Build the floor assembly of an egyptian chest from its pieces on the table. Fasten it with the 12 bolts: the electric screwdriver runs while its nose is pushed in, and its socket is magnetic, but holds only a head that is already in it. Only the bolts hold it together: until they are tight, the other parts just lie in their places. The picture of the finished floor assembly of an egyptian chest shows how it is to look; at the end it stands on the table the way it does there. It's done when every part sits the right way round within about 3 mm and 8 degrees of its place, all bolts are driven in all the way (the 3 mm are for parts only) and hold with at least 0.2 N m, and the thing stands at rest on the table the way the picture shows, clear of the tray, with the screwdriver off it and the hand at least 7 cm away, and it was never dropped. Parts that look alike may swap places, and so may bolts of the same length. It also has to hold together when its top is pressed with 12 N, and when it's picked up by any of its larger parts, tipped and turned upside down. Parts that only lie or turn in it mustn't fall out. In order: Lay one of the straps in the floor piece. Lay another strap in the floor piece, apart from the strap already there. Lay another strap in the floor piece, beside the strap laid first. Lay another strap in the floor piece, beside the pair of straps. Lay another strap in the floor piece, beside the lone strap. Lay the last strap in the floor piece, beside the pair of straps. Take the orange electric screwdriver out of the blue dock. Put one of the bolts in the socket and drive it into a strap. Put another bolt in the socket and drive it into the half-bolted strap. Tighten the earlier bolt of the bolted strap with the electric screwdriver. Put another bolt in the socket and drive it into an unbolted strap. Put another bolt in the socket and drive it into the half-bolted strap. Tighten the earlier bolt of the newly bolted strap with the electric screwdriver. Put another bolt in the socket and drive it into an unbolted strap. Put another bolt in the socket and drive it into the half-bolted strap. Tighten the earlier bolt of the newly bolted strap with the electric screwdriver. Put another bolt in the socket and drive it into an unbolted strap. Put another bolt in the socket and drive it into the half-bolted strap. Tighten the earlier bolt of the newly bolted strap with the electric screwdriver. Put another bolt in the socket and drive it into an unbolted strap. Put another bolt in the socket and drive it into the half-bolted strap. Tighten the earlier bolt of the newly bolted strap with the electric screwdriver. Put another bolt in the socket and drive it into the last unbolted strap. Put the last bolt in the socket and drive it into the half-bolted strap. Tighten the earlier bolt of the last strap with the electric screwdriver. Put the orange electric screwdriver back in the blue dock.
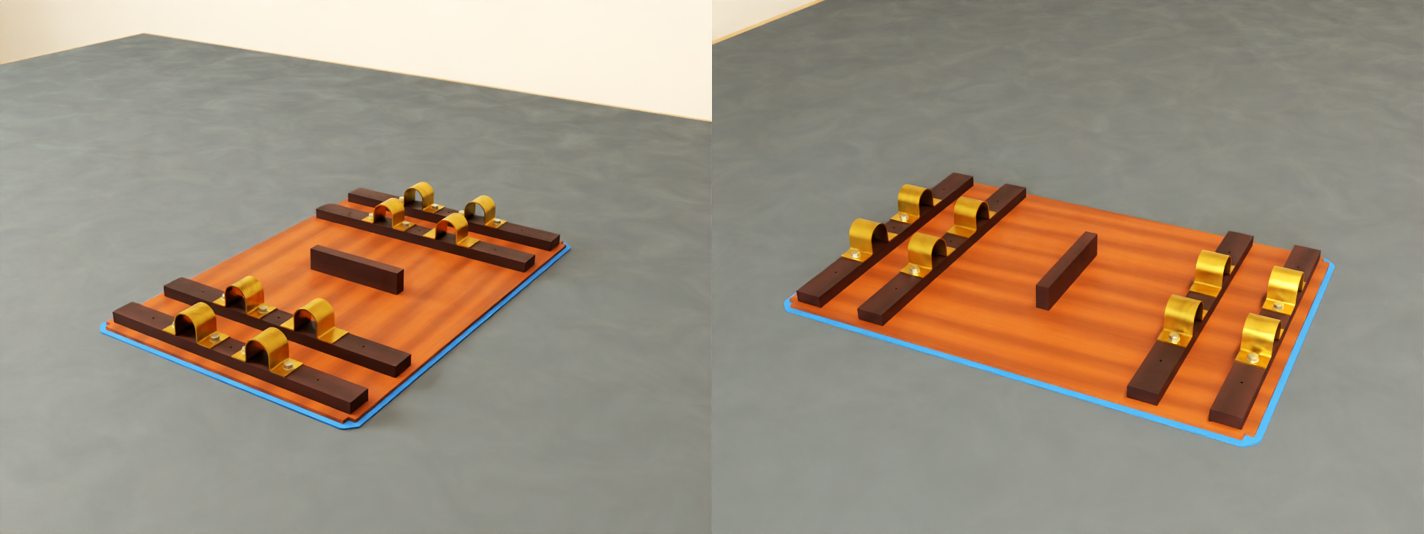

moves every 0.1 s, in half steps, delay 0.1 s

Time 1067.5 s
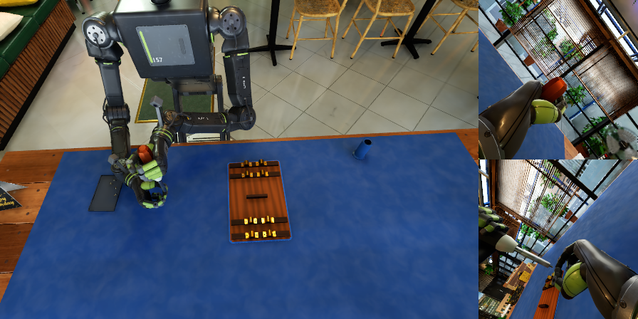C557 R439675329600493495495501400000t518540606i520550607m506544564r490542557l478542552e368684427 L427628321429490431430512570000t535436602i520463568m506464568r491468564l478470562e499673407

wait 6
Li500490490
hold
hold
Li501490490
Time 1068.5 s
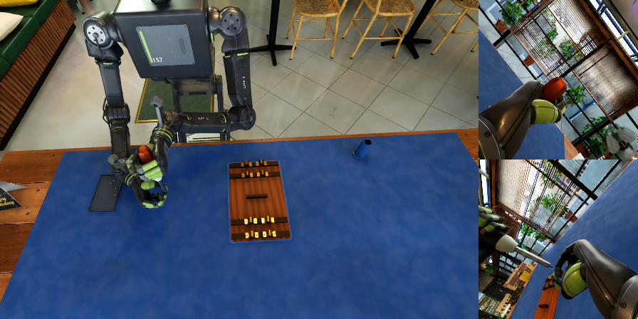C557 R439675329600493495495501400000t518540606i520550607m506544564r490542557l478542552e368684427 L427628321429490431430512570000t535436602i520462568m506464568r491468564l478470562e499673407

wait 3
R499498501t499503498i500498499m500500501 L504494502
R494500503t500502499i500500499m500499505r500500503l501498502 L510490499
R489498503499500501500t499496500i499507501m500501507r500499504l501498506 L524490491500502497500e527488491
R482498504500500503500t499494500i498509501m500500505r500498507l500499504 L544490483i502490490
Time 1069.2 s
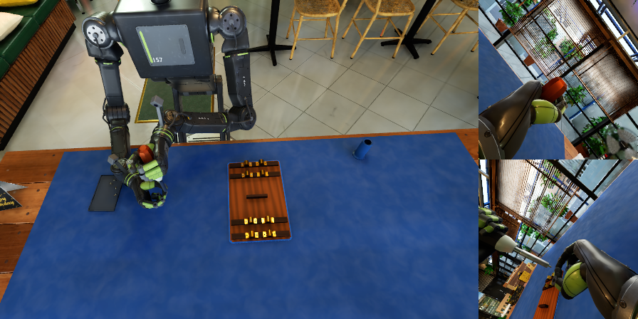C557 R438676329600493495495501400000t518541606i520551607m506544567r490542559l479541553e368683427 L428627321428490431430512571000t535436602i520462568m506464568r491468564l478470562e501672407

R479498501500498508500i499507501l500499502 L566496473501502499500e558484494
R479496501500494517500m500500502r500499504l500500502 L580506465503502497500
R483492500498492524500m500500502 L587514461503502497500e572482506
R486492500498490530500m500500502l500500502 L587520464503502497500
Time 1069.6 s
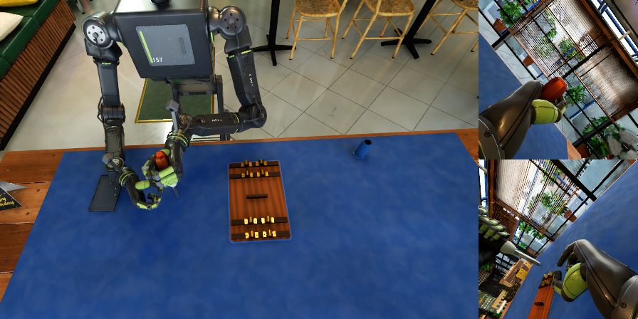C557 R433676329600502498498501400002t517535606i518559608m506544571r490540565l478539557e360680425 L442628314427491432431512572000t535436602i520462568m506464568r491468564l478470562e514669407

R487492501499490534500m500500502 L587524464503502497500e548496521
R484490501499490534500 L584528464503502497500
R484490501498490532500m500500501l501500501e451458463 L583532465
R489492500499490531500m500499501 L583536465503502497500e526500519
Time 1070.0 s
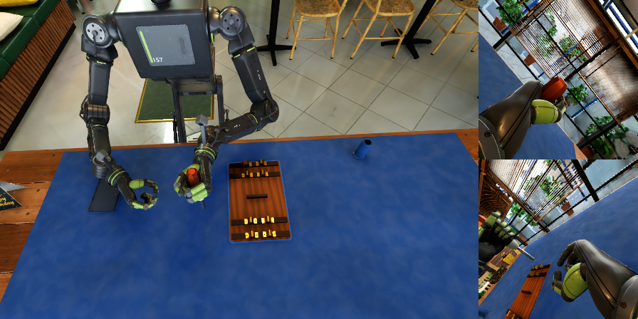C557 R430675328596526505505500400002t517534606i519559608m506544573r490540566l478539559e348672417 L461634305426493433433512573000t535436602i520462568m506464568r491468564l478470562e524668412

R490494498499492525500 L580540465e521500516
R492494500500496517500 L580544465503502497500
R496496504500498508500 L573544469
L567546472
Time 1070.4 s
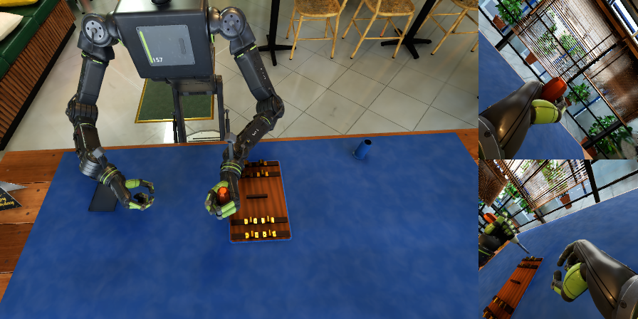C557 R428675328591541509509501400002t517534606i519559608m506543574r490540566l479539559e344668414 L476643298425495434434511574000t535436602i520462568m506464568r491468564l478470562e527668414

L549544481501500499500i501490490
L529540489
L513530496
L506516500
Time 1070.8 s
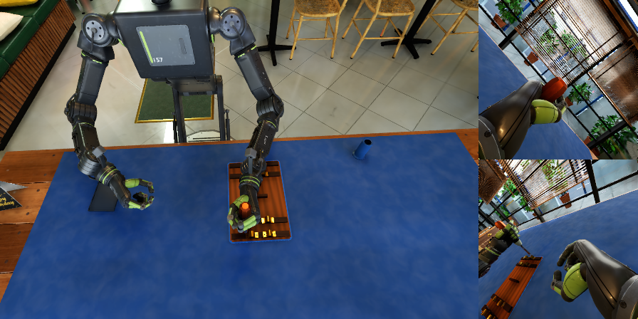C557 R428675328590542509510501400002t517534606i519559608m506543574r490540566l479539559e344667414 L487653293425495435434511575000t535436602i520462568m506464568r491468564l478470562e526670415

L500506503
hold
L499498501
hold
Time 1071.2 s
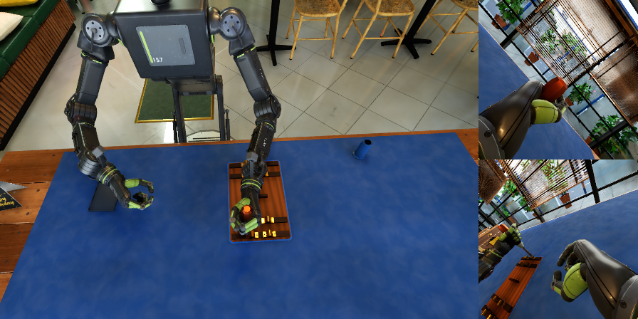C557 R428675328590542509510501400002t517534606i519559608m506543574r490540566l479539559e344667414 L488656293425495434434511574000t535436602i520462568m506464568r491468564l478470562e524671416

hold
hold
hold
hold
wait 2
